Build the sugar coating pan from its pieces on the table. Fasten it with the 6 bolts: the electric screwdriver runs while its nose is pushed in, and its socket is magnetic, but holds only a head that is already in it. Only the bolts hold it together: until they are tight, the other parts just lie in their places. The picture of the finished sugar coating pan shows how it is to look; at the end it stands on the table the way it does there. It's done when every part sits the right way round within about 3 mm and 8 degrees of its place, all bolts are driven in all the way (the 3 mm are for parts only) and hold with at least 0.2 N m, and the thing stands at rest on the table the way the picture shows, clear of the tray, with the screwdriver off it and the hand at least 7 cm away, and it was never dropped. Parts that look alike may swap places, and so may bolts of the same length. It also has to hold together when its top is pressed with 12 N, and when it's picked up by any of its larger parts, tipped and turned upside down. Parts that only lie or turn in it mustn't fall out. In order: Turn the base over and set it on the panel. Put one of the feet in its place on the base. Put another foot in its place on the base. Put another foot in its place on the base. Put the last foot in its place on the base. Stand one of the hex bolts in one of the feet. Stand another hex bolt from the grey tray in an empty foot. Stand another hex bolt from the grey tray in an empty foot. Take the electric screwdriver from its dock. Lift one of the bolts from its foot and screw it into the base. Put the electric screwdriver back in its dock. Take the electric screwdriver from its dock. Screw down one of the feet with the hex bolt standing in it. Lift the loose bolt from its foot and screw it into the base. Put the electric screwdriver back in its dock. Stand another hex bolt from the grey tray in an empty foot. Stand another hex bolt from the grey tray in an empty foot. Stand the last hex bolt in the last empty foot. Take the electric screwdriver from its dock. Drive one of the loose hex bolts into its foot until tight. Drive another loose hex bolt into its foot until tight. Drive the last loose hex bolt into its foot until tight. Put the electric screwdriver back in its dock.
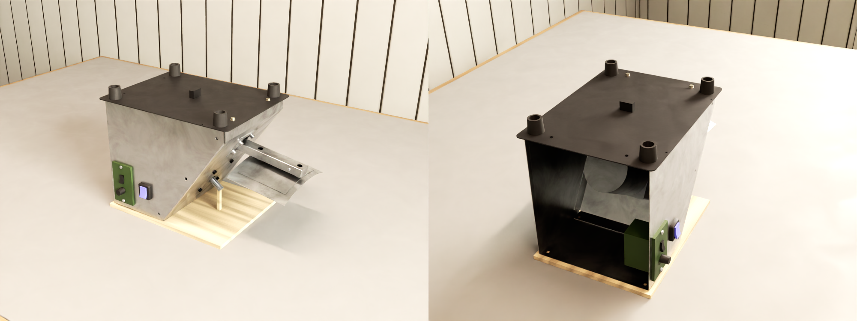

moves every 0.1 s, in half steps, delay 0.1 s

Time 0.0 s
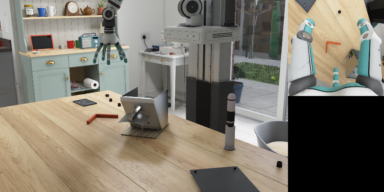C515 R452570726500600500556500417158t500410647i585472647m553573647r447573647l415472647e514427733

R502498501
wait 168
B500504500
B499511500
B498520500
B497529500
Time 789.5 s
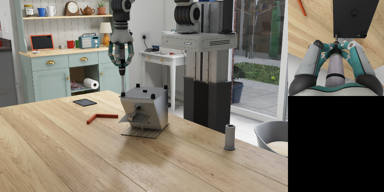C515 R474560629497600500528500404025t500480646i520494646m512517646r488517646l481495646e527437695

hold
Rm482474477
hold
hold
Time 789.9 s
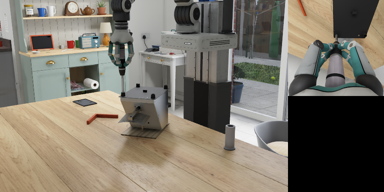C515 R474560629497600500528500404025t500480646i520494646m512517646r488517646l481495646e527437695

hold
hold
Rl531511475
hold
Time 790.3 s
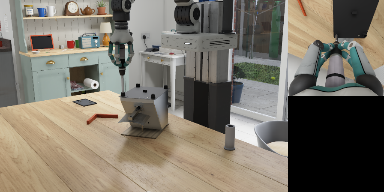C515 R474560629497600500528500404025t500480646i520494646m512517646r488517646l481495646e527437695

hold
hold
hold
hold
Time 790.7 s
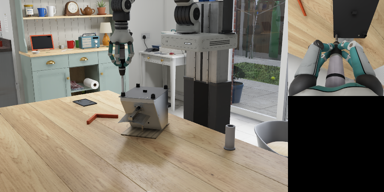C515 R474560629497600500528500404025t500480646i520494646m512517646r488517646l481494646e527437695

hold
hold
hold
hold
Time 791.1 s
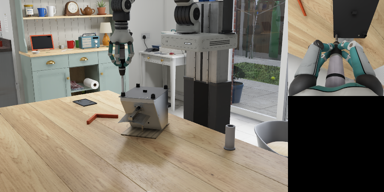C515 R474560629497600500528500404025t500480646i520494646m512517646r488517646l481494646e527437695

hold
hold
hold
hold
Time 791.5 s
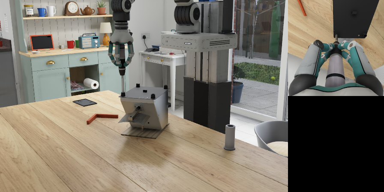C515 R474560629497600500528500404025t500480646i520494646m512517646r488517646l481494646e527437695

hold
hold
hold
hold
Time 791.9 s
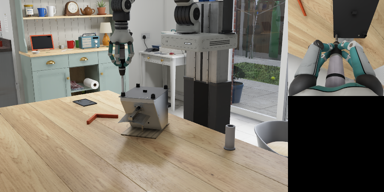C515 R474560629497600500528500404025t500480646i520494646m512517646r488517646l481494646e527437695

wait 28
Rm482474478
hold
hold
hold
hold
hold
hold
hold
hold
hold
hold
hold
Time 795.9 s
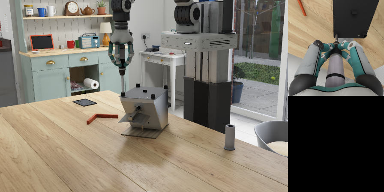C515 R474560629497600500528500404025t500480646i520494646m512517646r488517646l481494646e527437695

hold
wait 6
R501498503500492500500
R501498503500470500500
R501496503501452498500r512483489
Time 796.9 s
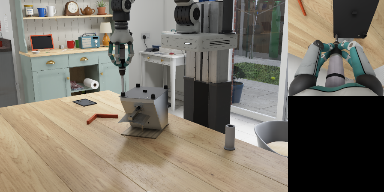C515 R474560629497600499533500406025t500480646i520494646m512517646r488517646l481494646e527437695

R501496503501444498500
R501496503500444500500
R502496504500450500500r513484489
R501496503500470500500
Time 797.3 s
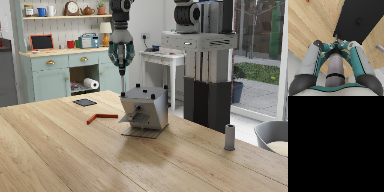C515 R474560629498600499564500423025t500480646i520494646m512517646r488517646l481494646e527437695

R501496503500506500500l531512475
R501496503500538500500
R499496504500560500500
R499496504500572500500t501513493
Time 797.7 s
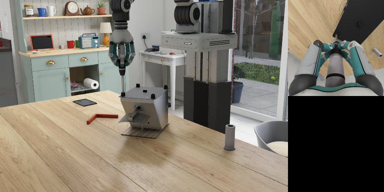C515 R474560629498600499564500423025t500480646i520494646m512517646r488517646l481494646e527437695

R499496504500574500500
R502496504500574500500
R502496504500574500500
R499496504500570500500
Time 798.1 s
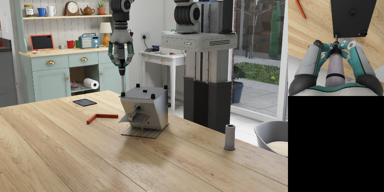C515 R474560629498600500508500400025t500480646i520494646m512517646r488517646l481494646e527437694

R499496504500558500500
R499498504500536500500
R501498503500498500500
R501498503500468500500
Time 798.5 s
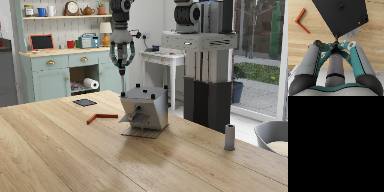C515 R474560629498600501474500404025t500480646i520494646m512517646r488517646l481494646e527437694

R501498503500450500500
R501498503500442500500
R501498503499442502500
R501498503499452502500
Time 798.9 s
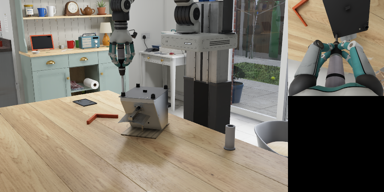C515 R474560629498600500506500400025t500480646i520494646m512517646r488517646l481494646e527437694

R501496503500474500500
hold
hold
hold
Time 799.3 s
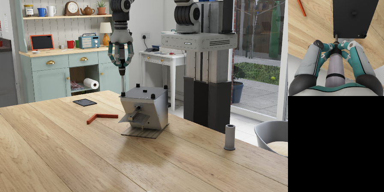C515 R474560629498600500528501404025t500480646i520494646m512517646r488517646l481494646e527437694

hold
hold
hold
hold
hold
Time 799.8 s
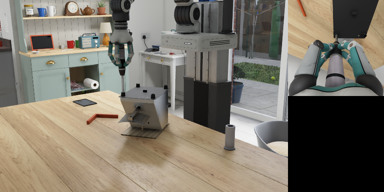C515 R474560629498600500528501404025t500480646i520494646m512517646r488517646l481494646e527437694

hold
R501498503499490502500
R501498503497468501500
R501498503498450499500
R501498503500442500500
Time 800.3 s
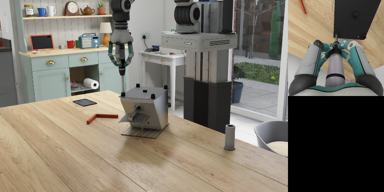C515 R474560629498600499542500409025t500480646i520494646m512517646r488517646l481494646e527437695

R501498503499444502500
R501498503499450502500
hold
R501498503500510500500
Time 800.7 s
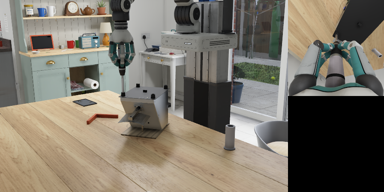C515 R474560629499600499572500430025t500480646i520494646m512517646r488517646l481495646e527437695

R501496503500542500500
R501496503499562502500
R501496503499572502500
R501496503499574502500t501513493
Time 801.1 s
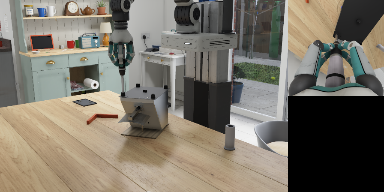C515 R474560629498600499547500412025t500480646i520494646m512517646r488517646l481495646e527437695

R501496503498574499500t501513493
R501498503498574499500t501513493
R499498504500568500500t501513493
R501496503500558500500t501513493
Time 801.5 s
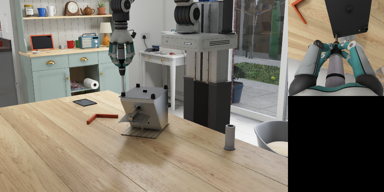C515 R474560629498600500500500400025t500480646i520494646m512517646r488517646l481495646e527437694

R501496503499532502500t501513493
R501498503499494502500t501513493
R501498503500464500500t501513493
R501498503500448500500t501513493
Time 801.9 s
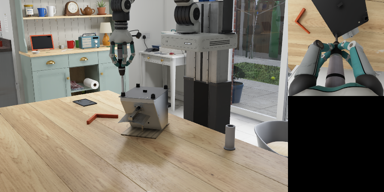C515 R474560629497600500477500403025t500480646i520494646m512517646r488517646l481495646e527437694

R499498504500444500500t501513493
R501498506500444500500t501513493
R502498504500454500500t501513493
R501498503500476500500t501513493
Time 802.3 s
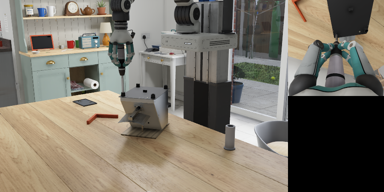C515 R474560629498600499517500401025t500480646i520494646m512517646r488517646l481495646e527437695

Rt501513493m483473478
Rt501513493
Rt501513493
Rt501513493
Rt501513493l531511475
Rt501513493
Rt501513493
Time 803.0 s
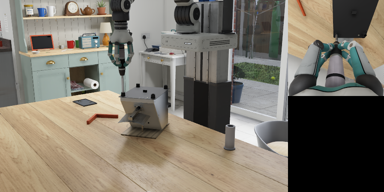C515 R474560629498600499527500404025t500480646i520494646m512517646r488517646l481495646e527437695

Rt501513493
R502498504500490500500t501513493
R502498504500468500500t501513493
R501498503502450501500t501513493
R501498503502442501500t501513493
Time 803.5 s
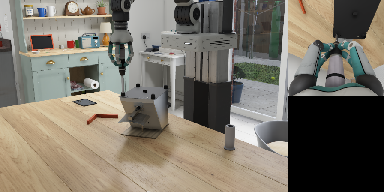C515 R474560629498600499538499407025t500480646i520494646m512517646r488517646l481495646e527437695

R501498503500442500500t501513493
R501498506500450500500t501513493
Rt501513493
R499496504500510500500t501513493
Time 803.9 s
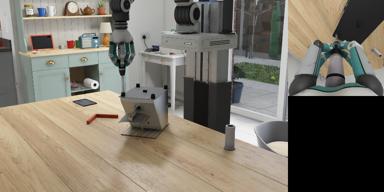C515 R474560629499600498572500430025t500480646i520494646m512517646r488517646l481495646e527437695

R499498504500542500500t501513493
R499498504502562501500t501513493
R501498503502570501500t501513493
R501498503500574500500t501513493
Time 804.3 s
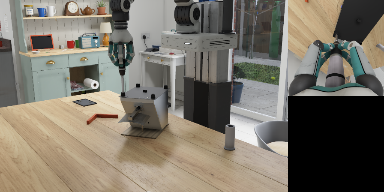C515 R474560629498600499547500412025t500480646i520494646m512517646r488517646l481495646e527437695

R499498504500574500500t501513493
R501496506500574500500t501513493
R502496504502570501500t501513493
R501496503502558501500t501513493
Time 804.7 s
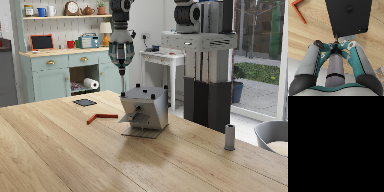C515 R474560629498600499500499400025t500480646i520494646m512517646r488517646l481495646e527437695

R501498503500532500500t501513493
R501498503500494500500t501513493
R501498503500464500500t501513493
R501496503500448500500t501513493
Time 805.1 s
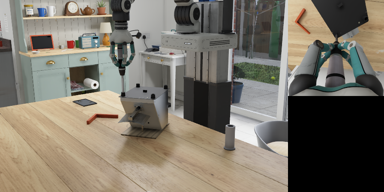C515 R474560629498600501477500403025t500480646i520494646m512517646r488517646l481495646e527437694

R501496503500444500500t501513493
R502496501500442500500t501513493
R502496501500454500500t501513493
R501496503500478500500t501513493
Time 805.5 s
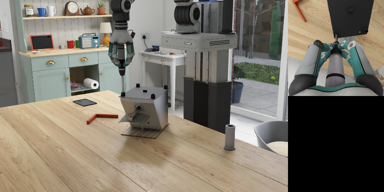C515 R474560629498600500518501402025t500480646i520494646m512517646r488517646l481495646e527437694

Rt501513493
Rt501513493
Rt501513493i475512482
Rt501513493
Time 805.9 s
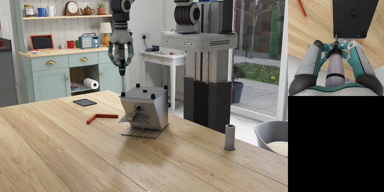C515 R474560629498600500527501404025t500480646i520494646m512517646r488517646l481495646e527437694

Rt501513493
Rt501513493
Rt501513493
Rt501513493
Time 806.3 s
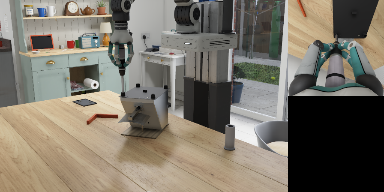C515 R474560629498600500527501404025t500480646i520494646m512517646r488517646l481495646e527437694

Rt501513493
Rt501513493
Rt501513493
Rt501513493
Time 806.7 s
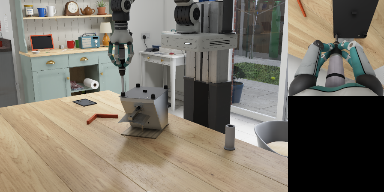C515 R474560629498600500527501404025t500480646i520494646m512517646r488517646l481495646e527437694

Rt501513493
Rt501513493
Rt501513493
Rt501513493
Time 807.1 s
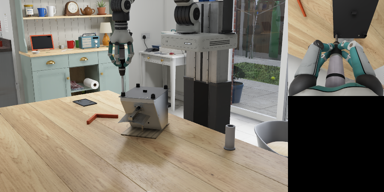C515 R474560629498600500527501404025t500480646i520494646m512517646r488517646l481495646e527437694

Rt501513493
Rt501513493
Rt501513493
Rt501513493
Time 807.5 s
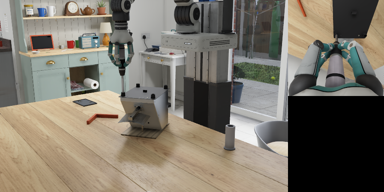C515 R474560629498600500527501404025t500480646i520494646m512517646r488517646l481495646e527437694

Rt501513493
Rt501513493
Rt501513493
Rt501513493
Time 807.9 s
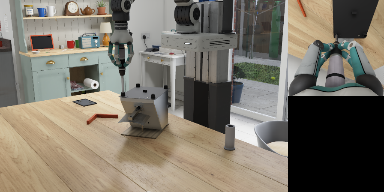C515 R474560629498600500527501404025t500480646i520494646m512517646r488517646l481495646e527437694

Rt501513493
Rt501513493
Rt501513493
Rt501513493
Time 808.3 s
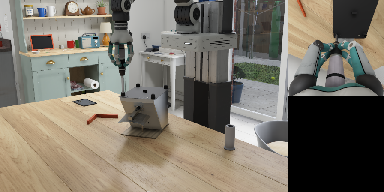C515 R474560629498600500527501404025t500480646i520494646m512517646r488517646l481495646e527437694

Rt501513493
Rt501513493
Rt501513493
Rt501513493
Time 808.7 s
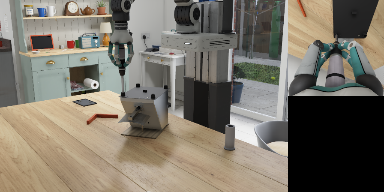C515 R474560629498600500527501404025t500480646i520494646m512517646r488517646l481495646e527437694

Rt501513493
Rt501513493
Rt501513493
Rt501513493
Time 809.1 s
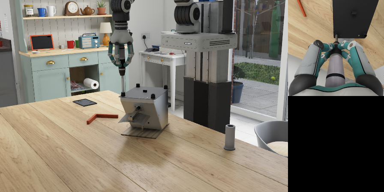C515 R474560629498600500527501404025t500480646i520494646m512517646r488517646l481495646e527437694

Rt501513493
Rt501513493
Rt501513493
Rt501513493l531510475
